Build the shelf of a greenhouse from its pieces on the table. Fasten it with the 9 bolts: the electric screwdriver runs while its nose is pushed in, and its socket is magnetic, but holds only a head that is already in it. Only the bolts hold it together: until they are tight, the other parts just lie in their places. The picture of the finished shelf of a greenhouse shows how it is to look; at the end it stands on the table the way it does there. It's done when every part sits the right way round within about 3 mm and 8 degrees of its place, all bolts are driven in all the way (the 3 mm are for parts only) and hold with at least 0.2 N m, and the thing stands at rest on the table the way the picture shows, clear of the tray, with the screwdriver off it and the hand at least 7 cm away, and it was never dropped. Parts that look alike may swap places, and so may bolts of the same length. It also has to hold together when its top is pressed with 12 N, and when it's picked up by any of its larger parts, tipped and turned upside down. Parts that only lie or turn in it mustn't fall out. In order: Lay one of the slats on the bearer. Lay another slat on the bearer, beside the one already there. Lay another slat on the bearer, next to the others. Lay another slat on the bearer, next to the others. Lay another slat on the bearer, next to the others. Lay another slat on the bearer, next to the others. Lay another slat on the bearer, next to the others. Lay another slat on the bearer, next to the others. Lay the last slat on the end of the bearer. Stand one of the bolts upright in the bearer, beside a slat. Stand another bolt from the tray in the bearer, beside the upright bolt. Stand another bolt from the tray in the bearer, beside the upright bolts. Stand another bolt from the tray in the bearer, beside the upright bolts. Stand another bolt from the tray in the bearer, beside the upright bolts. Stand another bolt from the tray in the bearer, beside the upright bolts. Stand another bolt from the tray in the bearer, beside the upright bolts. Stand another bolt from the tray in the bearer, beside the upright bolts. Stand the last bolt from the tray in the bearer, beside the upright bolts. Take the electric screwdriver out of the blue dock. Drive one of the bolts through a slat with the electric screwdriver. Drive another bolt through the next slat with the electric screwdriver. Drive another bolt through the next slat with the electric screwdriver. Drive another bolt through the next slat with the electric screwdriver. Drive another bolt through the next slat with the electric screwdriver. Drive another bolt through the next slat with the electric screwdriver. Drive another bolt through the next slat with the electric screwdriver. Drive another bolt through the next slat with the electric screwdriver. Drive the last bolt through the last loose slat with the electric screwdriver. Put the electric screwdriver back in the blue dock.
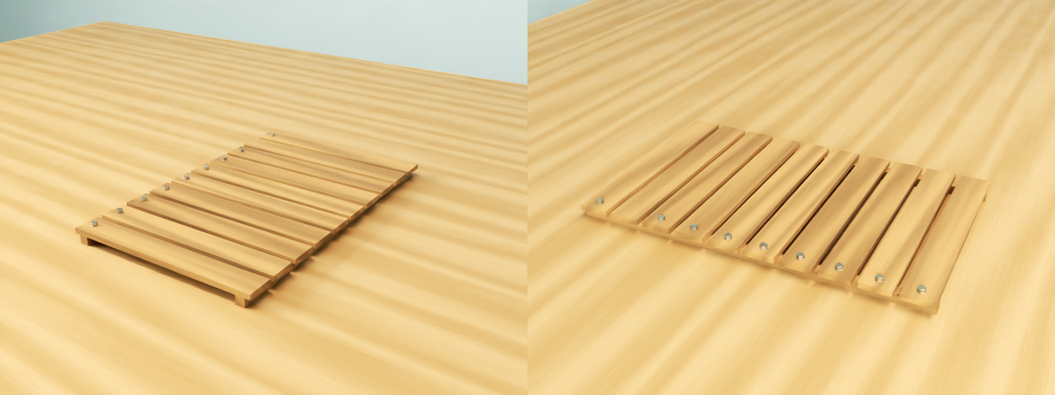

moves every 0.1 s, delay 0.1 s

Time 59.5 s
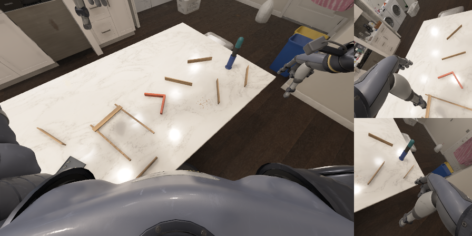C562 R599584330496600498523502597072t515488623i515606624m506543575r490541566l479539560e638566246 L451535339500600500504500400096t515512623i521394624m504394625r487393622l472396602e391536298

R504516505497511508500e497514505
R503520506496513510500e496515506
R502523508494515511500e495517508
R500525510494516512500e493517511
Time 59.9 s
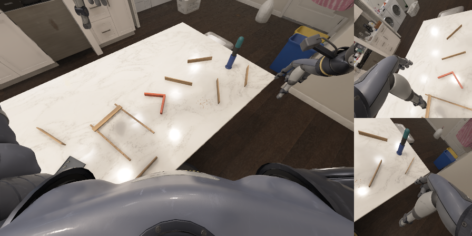C562 R599590332483598495537511592072t515488623i515606624m506543575r490541566l479539560e637571247 L451534339500600500504500400096t515512623i521394624m504394625r487393622l472396602e391536298

R497530511493517512500e492520513
R493533512492518512500
R489534515491519511500
R485535516490519510500
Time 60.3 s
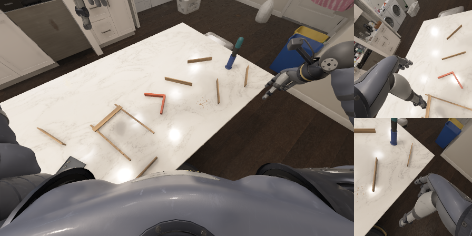C562 R597603337464593491556529578072t515488623i515606624m506543575r490541566l479539560e634579252 L451534339500600500504500400096t515512623i521394624m504394625r487393622l472396602e391536298

R480535517489519509500e484520527
R476535517489518507500e483516529
R473533518489518504500e483513531
R471531518490517501500e481511534
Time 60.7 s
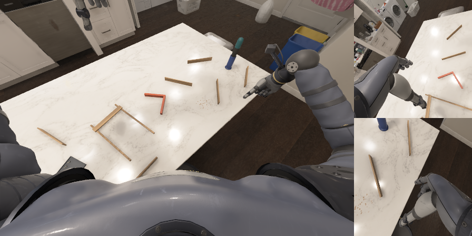C562 R586620345449585488571549551072t515488623i515606624m506543575r490541566l479539560e625588267 L451535339500600500504500400096t515512623i521394624m504394625r487393622l472396602e390536298

R470528518491516498500e480506535
R470524518492515496500e479502536
R473520517493515493500e478498537
R475516517495514490500e478495536
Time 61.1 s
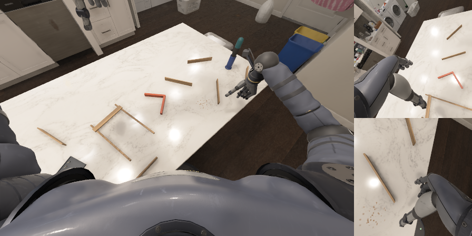C562 R573631353452587488583550527072t515488623i515606624m506543575r490541566l479539560e616590283 L451535339500600500504500400096t515512623i521394624m504394625r487393622l472396602e391536298

R478512517497513488500e478491535
R483508517499512487500e478489533
R487503517501512486500e479486530
R491499517503511485500e480485528
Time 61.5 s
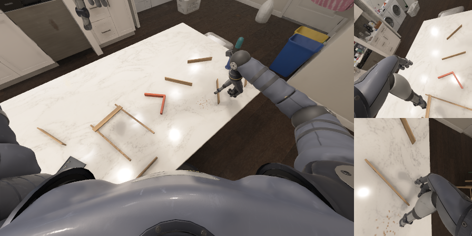C562 R567635359465593493593536511072t515488623i515606624m506543575r490541566l479539560e609587293 L451535339500600500504500400096t515512623i521394624m504394625r487393622l472396602e391536298

R494496517505510485500e481484525
R497494516505509486500e482484521
R499492515506508487500e484484518
R501491513506507488500e487485515
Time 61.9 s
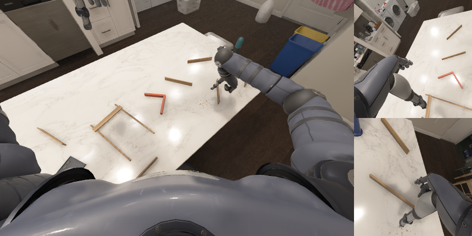C562 R565633368487599505599513498072t515488623i515606624m506543575r490541566l479539560e599578306 L451535339500600500504500400096t515512623i521394624m504394625r487393622l472396602e391536298

R502490511506506490500
R502491509505505492500e491490509
R501494507504503494500
R501496504503502496500
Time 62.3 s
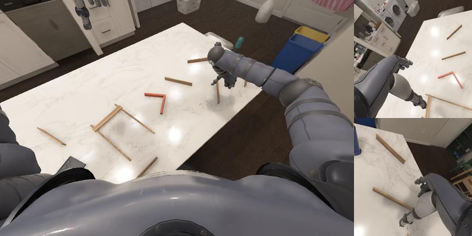C562 R566629372499599512600502491072t515488623i515606624m506543575r490541566l479539560e596575309 L451535339500600500504500400096t515512623i521394624m504394625r487393622l472396602e391536298

R501498502
hold
R500500500
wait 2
R500503499t500507502i500493502
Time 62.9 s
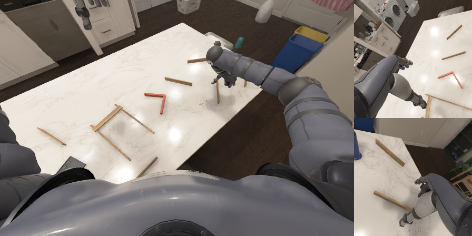C562 R567628373502599514599500490072t515488623i515606624m506543575r490541566l479539560e595574310 L451535339500600500504500400096t515512623i521394624m504394625r487393622l472396602e391536298

R500509499t500512502i500489502
R499515499t500511501i500488501e499503499
R499520499500500501500t500510499i500488495
R499519499t500508494i500490490
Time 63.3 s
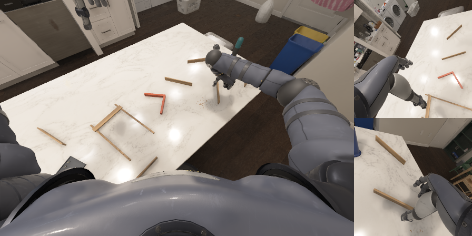C562 R566633372502599514600500490054t515500625i515593626m506543575r490541566l479539560e594575310 L451535339500600500504500400096t515512623i521394624m504394625r487393622l472396602e391536298

R500514500t500510489i501488483
R501508501t501511484i501490487
R501503500t501510487i501490493
Rt501512492i501490498
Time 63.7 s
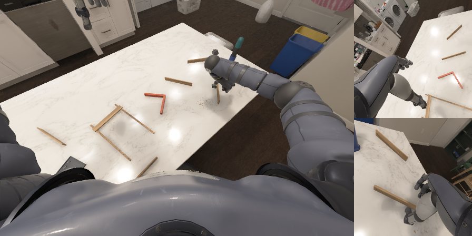C562 R567639372501599514600501490030t517515609i517575608m506543575r490541566l479539560e593578310 L451535339500600500504500400096t515512623i521394624m504394625r487393622l472396602e391536298

Rt500510497i501489499
Rt501511499i501495500
Rt500505500i500499500
Rt500501499i501495498m500500498r500500498l500500498
